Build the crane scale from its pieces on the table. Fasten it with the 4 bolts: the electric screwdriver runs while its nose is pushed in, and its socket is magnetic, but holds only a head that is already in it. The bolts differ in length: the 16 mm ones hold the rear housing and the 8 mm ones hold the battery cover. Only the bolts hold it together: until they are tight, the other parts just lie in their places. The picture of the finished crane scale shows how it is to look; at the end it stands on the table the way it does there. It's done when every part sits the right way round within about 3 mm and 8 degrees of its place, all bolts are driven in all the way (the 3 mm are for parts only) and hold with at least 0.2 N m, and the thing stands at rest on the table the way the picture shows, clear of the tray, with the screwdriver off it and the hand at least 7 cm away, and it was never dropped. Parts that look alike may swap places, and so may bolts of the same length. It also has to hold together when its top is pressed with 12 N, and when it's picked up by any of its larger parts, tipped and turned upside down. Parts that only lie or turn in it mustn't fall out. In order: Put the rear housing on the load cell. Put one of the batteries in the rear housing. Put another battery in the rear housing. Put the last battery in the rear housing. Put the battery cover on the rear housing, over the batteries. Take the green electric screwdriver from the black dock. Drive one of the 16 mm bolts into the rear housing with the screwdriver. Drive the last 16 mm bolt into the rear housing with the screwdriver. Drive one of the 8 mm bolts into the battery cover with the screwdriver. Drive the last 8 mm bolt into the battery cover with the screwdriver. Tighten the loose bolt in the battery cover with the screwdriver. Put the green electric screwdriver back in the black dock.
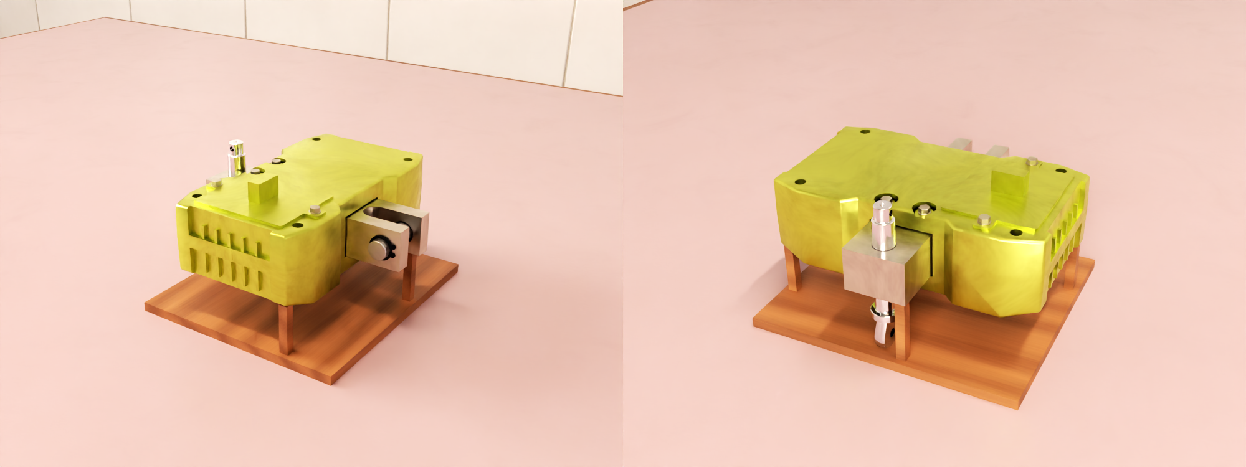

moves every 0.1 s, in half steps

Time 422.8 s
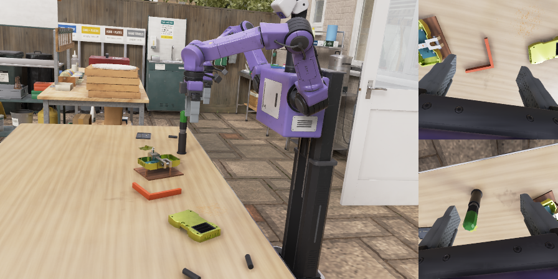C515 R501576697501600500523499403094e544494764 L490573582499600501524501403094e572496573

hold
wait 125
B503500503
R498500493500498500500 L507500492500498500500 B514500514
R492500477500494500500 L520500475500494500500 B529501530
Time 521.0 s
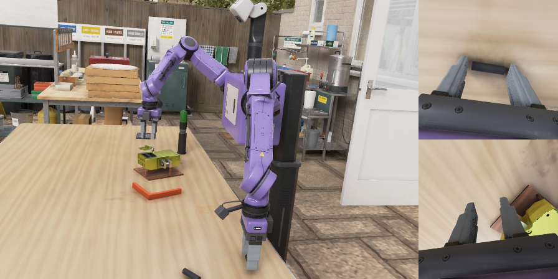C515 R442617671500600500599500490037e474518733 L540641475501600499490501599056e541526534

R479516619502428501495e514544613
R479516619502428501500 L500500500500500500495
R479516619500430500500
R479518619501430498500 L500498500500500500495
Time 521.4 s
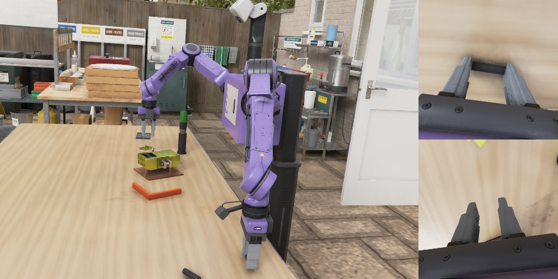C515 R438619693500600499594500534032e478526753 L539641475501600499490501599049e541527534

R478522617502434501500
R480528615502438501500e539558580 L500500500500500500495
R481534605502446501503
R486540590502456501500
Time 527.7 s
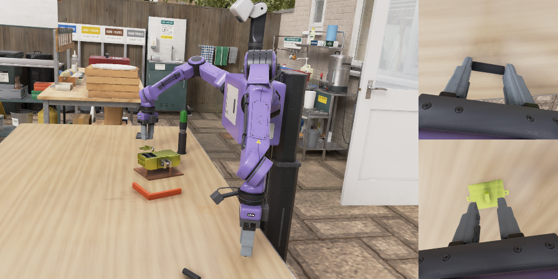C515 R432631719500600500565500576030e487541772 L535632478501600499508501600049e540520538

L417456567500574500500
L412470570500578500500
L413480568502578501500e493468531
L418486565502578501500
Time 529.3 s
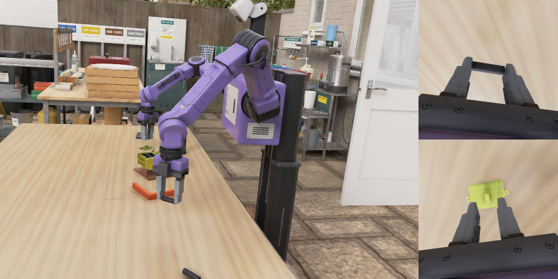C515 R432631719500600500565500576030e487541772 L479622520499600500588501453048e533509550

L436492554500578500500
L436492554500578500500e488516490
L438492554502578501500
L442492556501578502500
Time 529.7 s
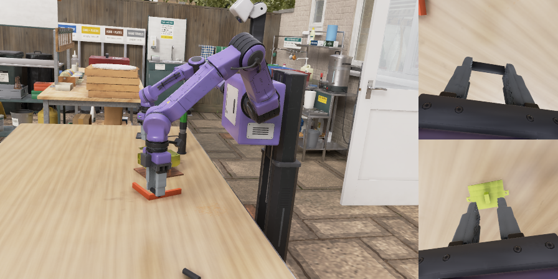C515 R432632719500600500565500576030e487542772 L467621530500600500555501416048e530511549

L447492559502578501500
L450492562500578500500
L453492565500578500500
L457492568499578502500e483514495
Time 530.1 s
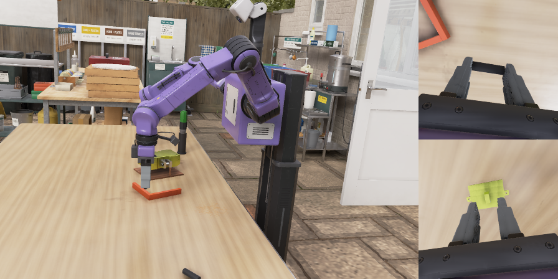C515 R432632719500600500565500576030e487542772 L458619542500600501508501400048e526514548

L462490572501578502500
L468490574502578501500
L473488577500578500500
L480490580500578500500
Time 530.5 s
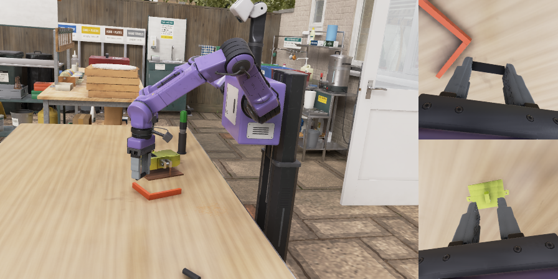C515 R432632719500600500565500576030e487541772 L452617556500600501460501409048e523516548

L486488583500578500500e487508502
L491490585502578501500
L495490586502576501500
L499490587502576501500
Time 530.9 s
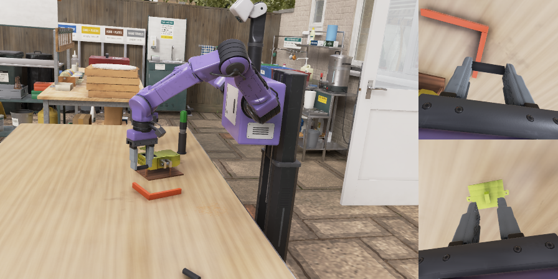C515 R432631719500600500565500576030e487541772 L451616572501600501421501438048e520517549

L501490588500578500500
L500488590500578500500
L502488590500578500500e476510512
L502488592500578500500
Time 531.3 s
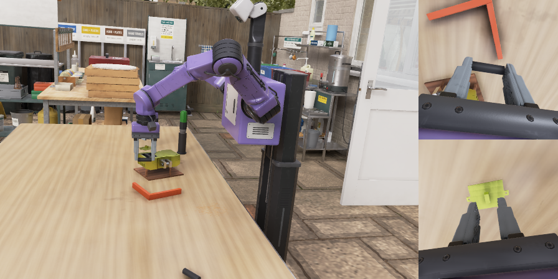C515 R432632719500600500565500576030e487541772 L451613588501600500401501483048e516517552

L501490594502578501500
L502490599502578501500
L503488601502578501500
L502490605500578500500
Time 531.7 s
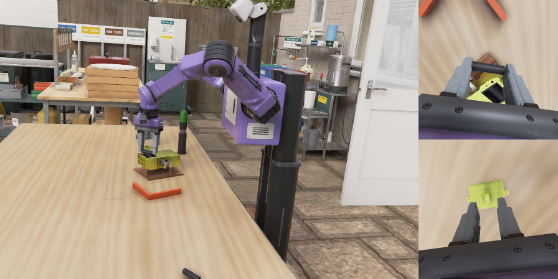C515 R432632719500600500565500576030e487542772 L452612606501600500405501533048e510518557

L501494609500578500500e453516540
L501504609500574500500
L503514601502566501500
L503526582502552501500
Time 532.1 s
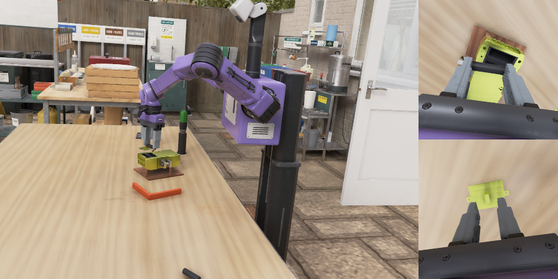C515 R432632719500600500565500576030e487541772 L453613625501600499429502571048e502521565

L503532553502538501500
L502530528502526501500
L502518509
hold
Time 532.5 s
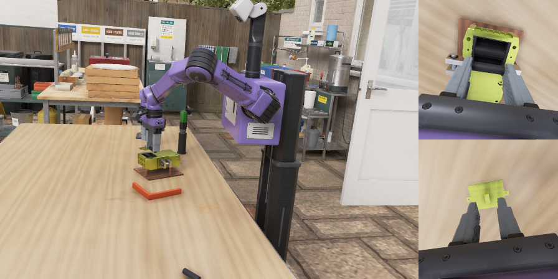C515 R432632719500600500565500576030e487541772 L453617630501600499441501581048e497525569

L500502500
hold
hold
hold
L501500498
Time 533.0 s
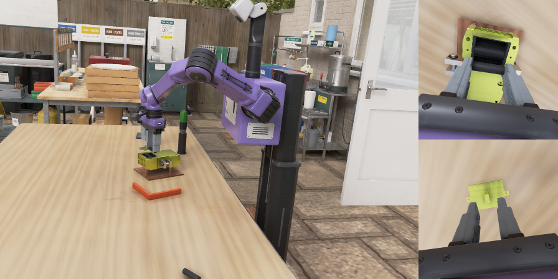C515 R432632719500600500565500576030e487541772 L453617630501600499441501581048e497525569

hold
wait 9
L500504500503500503500
L499510502508500507500
L499512502512500508500
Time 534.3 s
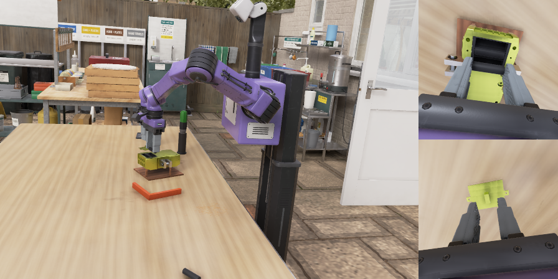C515 R432632719500600500565500576030e487541772 L453618630499600501441499581048e497525568

L500510500512500508500
L500508500509500505500
L500508500
L500508500
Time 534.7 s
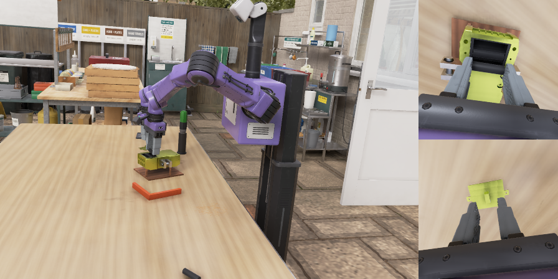C515 R432631719500600500565500576030e487541772 L453620631496600507441492580048e498527564

L500508500
L501506498498500499500
L503504497496500499500
L503502497493500496500
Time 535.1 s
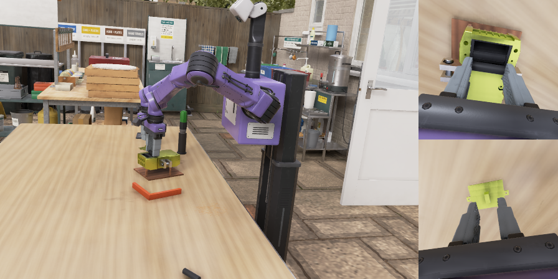C515 R432632719500600500565500576030e487541772 L453621630496600506441493580048e498527565

L502502499491500495500
L500504500490500493500
L500506500492500493500
L500506500493500494500
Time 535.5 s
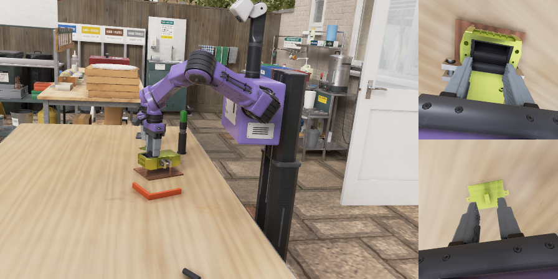C515 R432632719500600500565500576030e487541772 L453622630500600501441500581048e496527568

hold
L501504498e496508499
L501504498
hold
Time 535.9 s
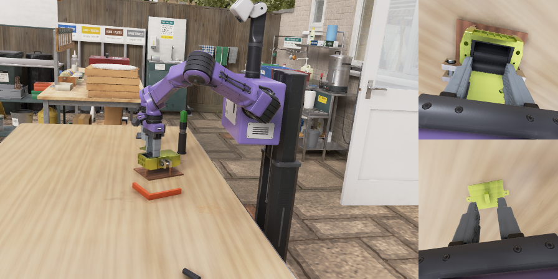C515 R432632719500600500565500576030e487541772 L453623630502600499441502580048e495528569

L498502499
hold
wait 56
L500500500
L500498500
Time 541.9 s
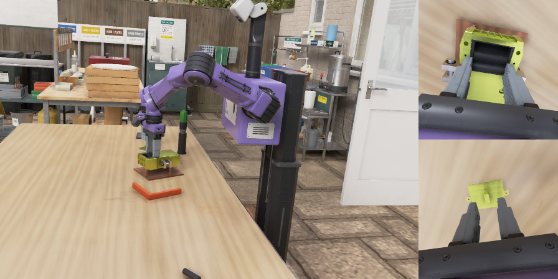C515 R432631719500600500565500576030e487541772 L453623630502600499441501581048e495528569

hold
hold
L500498500
L500498500499500502514
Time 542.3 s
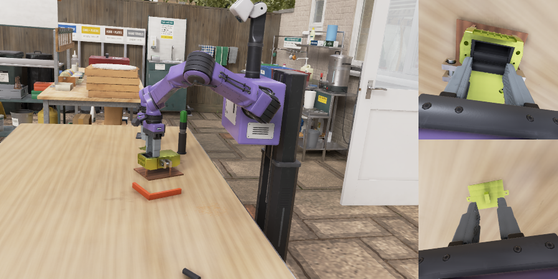C515 R432632719500600500565500576030e487541772 L453622630502600499441502580049e495528569

L500498500500500500507
L500500500500500500495
L500500500500500500495
hold
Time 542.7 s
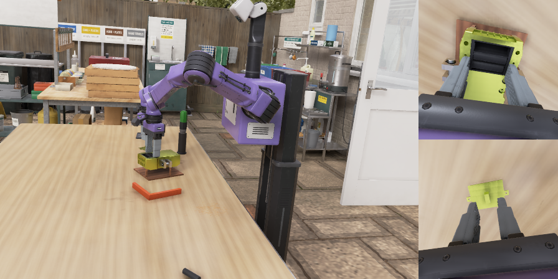C515 R432632719500600500565500576030e487541772 L453622630501600499441502580055e495528569

hold
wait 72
L501488496500498500500
L500468492500494500500
L501452469500482500500
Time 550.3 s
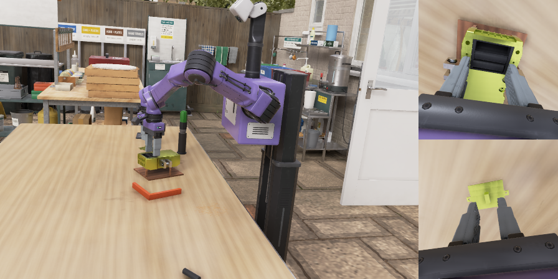C515 R432632719501600500565500576030e487541772 L453620630501600499440502580055e496526569

L501450434500468500500
L503462401500458500510e555480435
L503480380500450500500
L503494371501446498500
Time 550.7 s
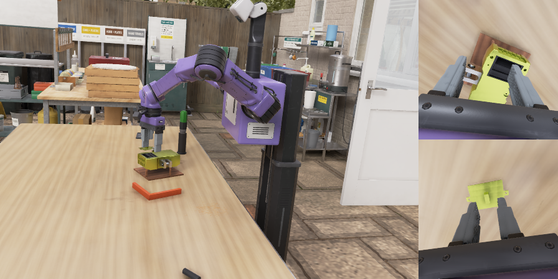C515 R432632719501600500565500576030e487542772 L453613615501600500423501564065e506522559

L503502370501442498500
L503506370499438498500
L503508370498436499500e557508448
L502508369498434499500
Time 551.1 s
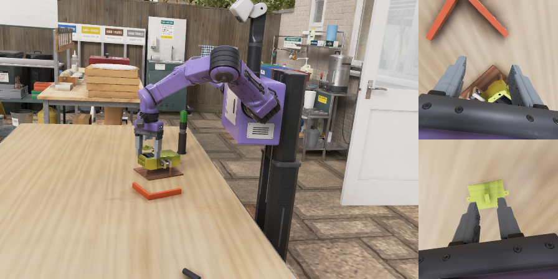C515 R432632719501600500565500576030e487542772 L453613592501600501405501530065e516522548

L503508370498432499500
L503506370498430499500
L503506370498428499500e543510469
L507506371498426499500
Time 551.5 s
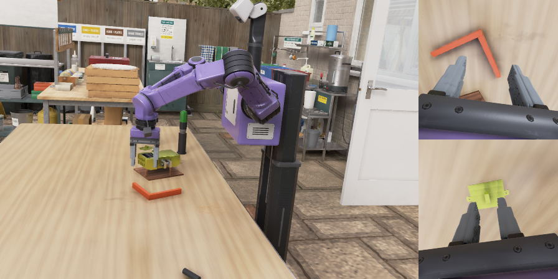C515 R432631719500600500565500576030e487542772 L454615568501600501401501488065e526524541

L512508370498426499500
L517508372498424499500
L524508371498424499500e540512478
L531506374498424499500
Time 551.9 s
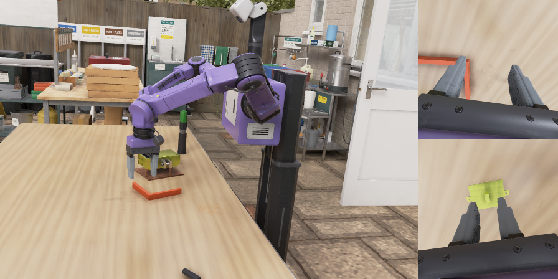C515 R432632719501600500565500576030e487542772 L456616545501600502417501444065e533526537

L539508376498424499500
L545508378498424499500
L551508379498424499500e540512485
L556506381500426500500
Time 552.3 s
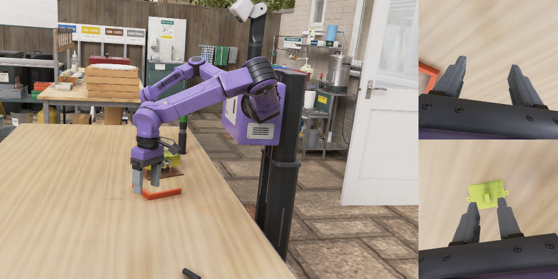C515 R432632719501600500565500576030e487542772 L463617523500600502452501412065e540528534

L562508385501426498500
L563508385499428498500
L565508386499430498500e523510492
L563506385498432499500
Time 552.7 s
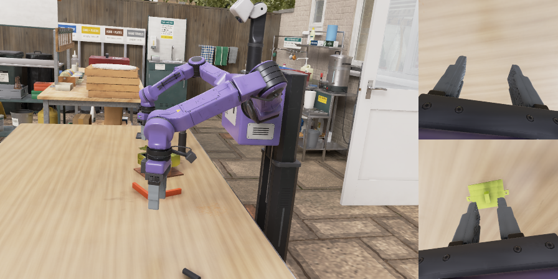C515 R432631719500600500565500576030e487542772 L474619502499600502496502400065e546530532

L565506386498432499500
L563508387498434499500e507520490
L564508390498438499500
L564512390498442499500
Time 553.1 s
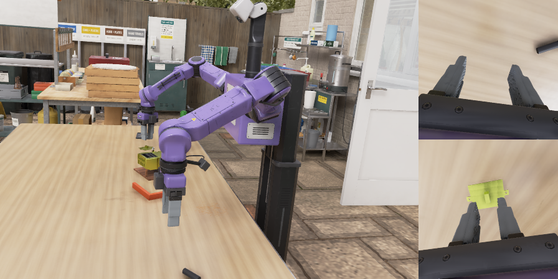C515 R432631719500600500565500576030e487541772 L486620481499600501536502407065e548533530

L564516390499444498500
L558522398500450500500
L549532412498458499500
L538540434498466499500
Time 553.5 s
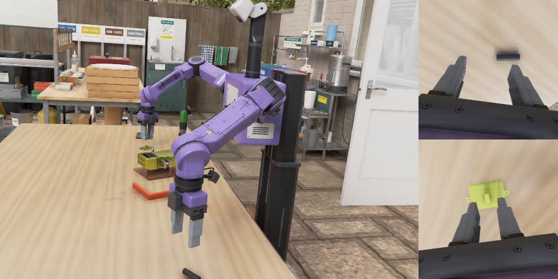C515 R432632719500600500565500576030e487541772 L497624463499600501564502423065e545542527

L523542457498476499500
L511534478498484499500
hold
L501506498
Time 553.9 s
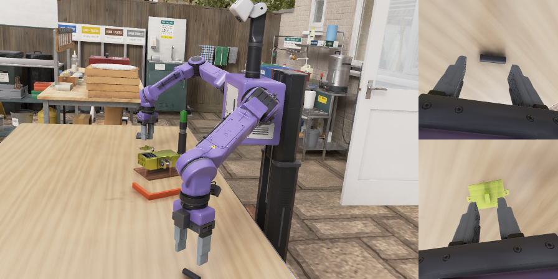C515 R432632719500600500565500576030e487541772 L500630457499600500573501432065e541548527

L500500500
hold
hold
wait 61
L501504498
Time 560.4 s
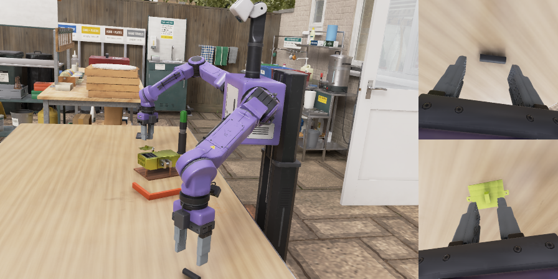C515 R432632719500600500565500576030e487541772 L500630457499600500573501432065e541548527

L504512495500498500500
L505522491500496500500
L505528489500492500500
L503532490500492500500
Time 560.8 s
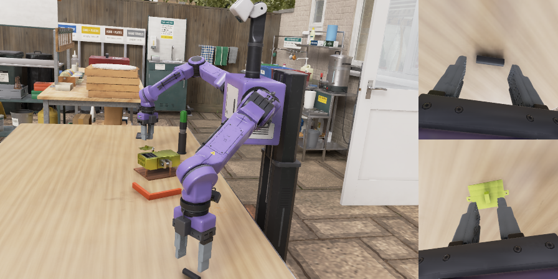C515 R432631719500600500565500576030e487541772 L501634455499600500575501434065e539551527

L502532494500492500500
L503530497
L501526498
L501520498
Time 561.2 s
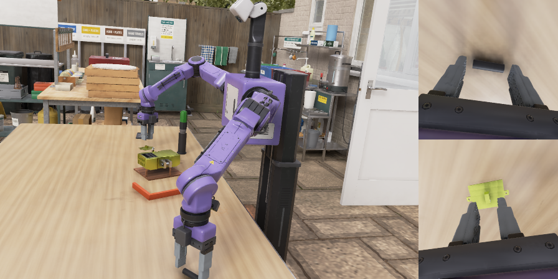C515 R432631719500600500565500576030e487541772 L501639455499600500577501436065e536556527

L500512500
hold
hold
L500500500500500500495
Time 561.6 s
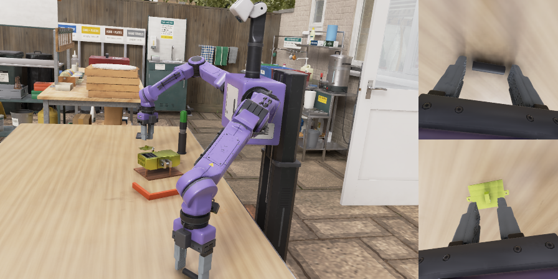C515 R432632719500600500565500576030e487541772 L502641455499600500577501436063e536557527

hold
L500500500500500500495
hold
L500498500499500502495
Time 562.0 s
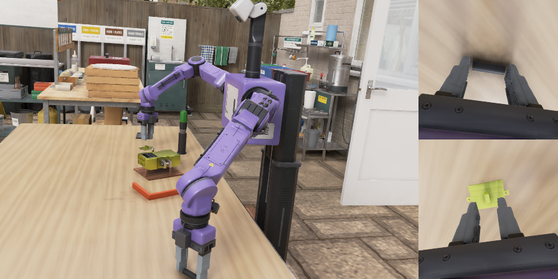C515 R432632719500600500565500576030e487541772 L501641455499600500577501436050e536557527

hold
L500500500500500500495
hold
hold
